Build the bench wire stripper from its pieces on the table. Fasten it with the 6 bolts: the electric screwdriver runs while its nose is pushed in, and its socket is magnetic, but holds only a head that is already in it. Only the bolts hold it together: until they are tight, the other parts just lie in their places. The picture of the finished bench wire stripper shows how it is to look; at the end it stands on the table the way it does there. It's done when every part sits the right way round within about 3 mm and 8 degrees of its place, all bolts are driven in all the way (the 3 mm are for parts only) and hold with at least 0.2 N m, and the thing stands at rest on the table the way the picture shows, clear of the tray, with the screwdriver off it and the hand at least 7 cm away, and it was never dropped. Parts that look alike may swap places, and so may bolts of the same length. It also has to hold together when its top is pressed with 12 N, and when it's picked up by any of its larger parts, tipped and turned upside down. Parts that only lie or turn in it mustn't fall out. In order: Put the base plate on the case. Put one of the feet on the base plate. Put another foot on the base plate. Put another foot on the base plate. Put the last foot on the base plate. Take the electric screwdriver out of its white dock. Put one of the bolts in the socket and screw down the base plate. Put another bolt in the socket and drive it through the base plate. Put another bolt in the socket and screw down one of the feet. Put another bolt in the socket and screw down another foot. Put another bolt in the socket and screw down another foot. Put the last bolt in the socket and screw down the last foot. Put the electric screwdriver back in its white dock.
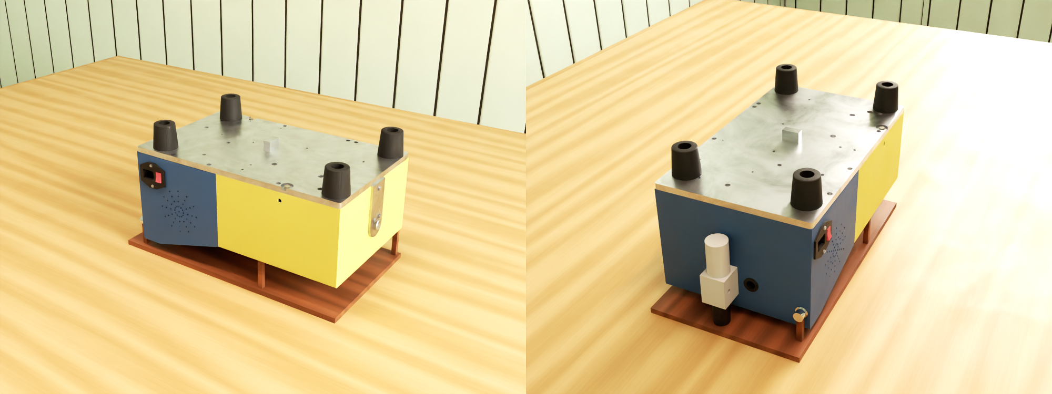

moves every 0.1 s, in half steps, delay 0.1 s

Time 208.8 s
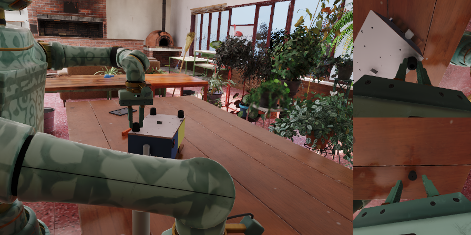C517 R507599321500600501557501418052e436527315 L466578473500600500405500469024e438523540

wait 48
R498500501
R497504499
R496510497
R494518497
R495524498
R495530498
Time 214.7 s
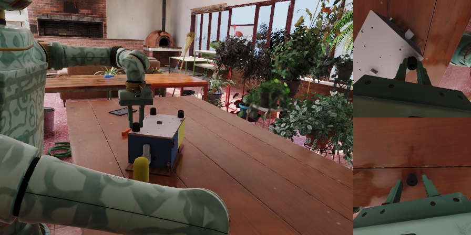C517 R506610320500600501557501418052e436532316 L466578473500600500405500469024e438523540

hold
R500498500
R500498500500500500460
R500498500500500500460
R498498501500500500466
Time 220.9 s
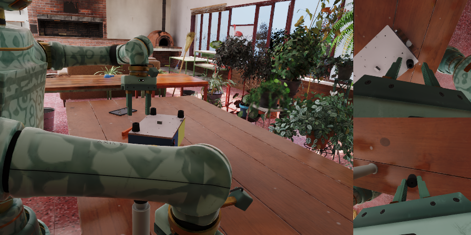C517 R505592336499597526570519431026e434527313 L470565468501598481411492454052e437523542

R492434599547472491500 L529470460457468509500
R492432599548472489500 L528470458456468511500
R493430600550474488500 L528472458455468514500
R491430599551476485500 L529472460456470516500
R492432597550478483500 L527470461455472517500
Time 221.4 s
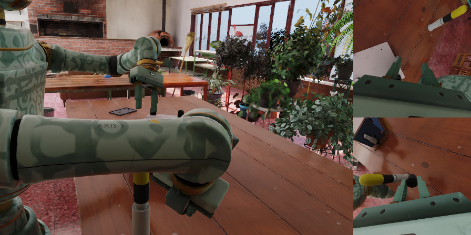C517 R503574361495579562586535462026e434527314 L477557457504584446430464438052e435534542

R492430594549480481500 L525468462456474519500
R493430596550482479500 L525468462455476521500
R493430596549484477500 L527468461456478523500
R492428594549488477500e509522513 L528468463455480526500
R493426591551490476500 L528466463456482527500e499554462
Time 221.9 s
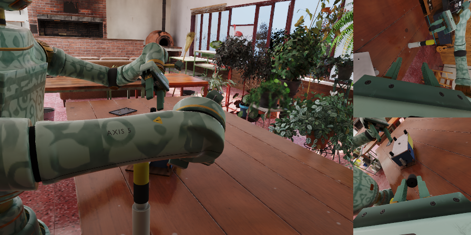C517 R502556386493547588596528493026e436532315 L485549447507558419454429446052e434547538

R492428590551492476500 L526464464456484527500
R494432584548494475500 L526466464456486527500
R496438574541496479500 L526464464455488530500
R495450559534498483500 L525466465457492529500
R495468539523500488500 L524470463462496526500
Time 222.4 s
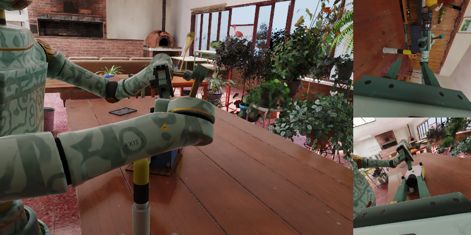C517 R500538408492510599599507508026e439540321 L493540438508523403482405475052e434560527

R498482522514500493500 L520476460468496521500
L515484459478498514500
L508490462488498508500
R500498500 L503494471
L499496480498500501500
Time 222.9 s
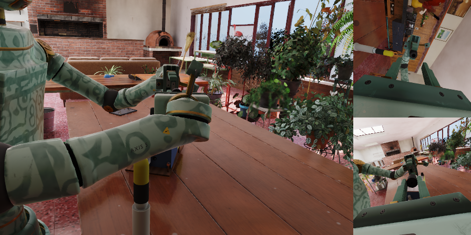C517 R500534413492499600600501508026e441544324 L498535428508501400500400499052e436565515

L499500489
L498500496
hold
hold
hold
hold
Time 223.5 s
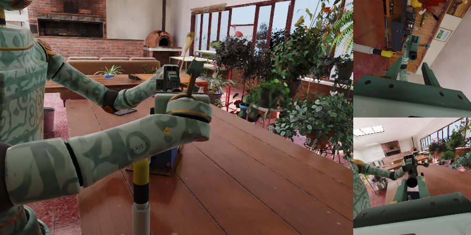C517 R500534413492499600600501508026e441544324 L498534425508500400500400500052e436565513

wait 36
L499498498
L502498495
L503498489
L504496482502502499500
L503496476
L504496469500502500500
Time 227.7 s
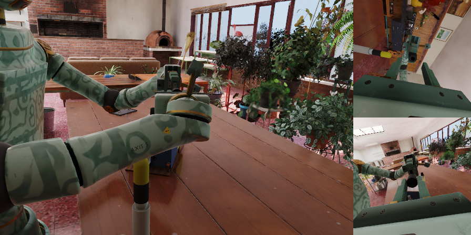C517 R500534413492499600600501508026e441544324 L499534422508501400500400499052e438564511

L503498467500502500500
L502498470
L501498475
L500500482
L499500489
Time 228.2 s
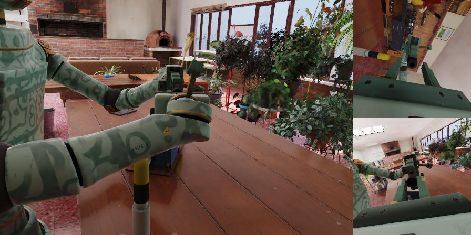C517 R500534413492499600600501508026e441544324 L500534415506501400500400499052e440562506

hold
hold
L498498501500500500460
L498498501500500500460
L500498500500500500460
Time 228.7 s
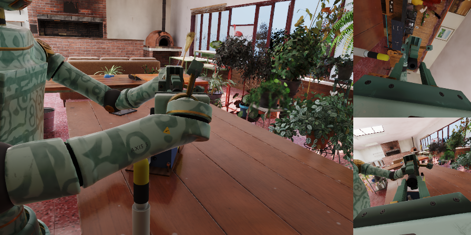C517 R500534413492499600600501508026e441544324 L500534414507501400500400499027e440562505

hold
hold
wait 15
R498498501500500500520
hold
L497498499
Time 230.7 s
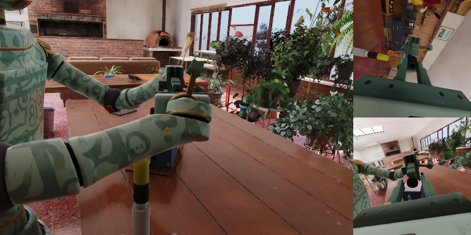C517 R500534413492499600600501508046e441544324 L500534414507501400500400499024e440562505

hold
R498500496 L498498501
R499500489 L498498505
R500500478 L497498513
R502500465e492488484 L497500520
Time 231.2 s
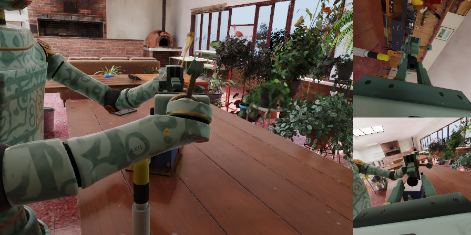C517 R500534412492499600600501508046e440543323 L500534414507501400500400499024e440562505

R499502455495500503516 L496502527504500500500
R497504450487500505500 L497510533512500498500
R491508453475500508500 L496518540523502497500
R484514461463502512500 L494528546536502495500
R482518469454504515500 L494534548546502494500
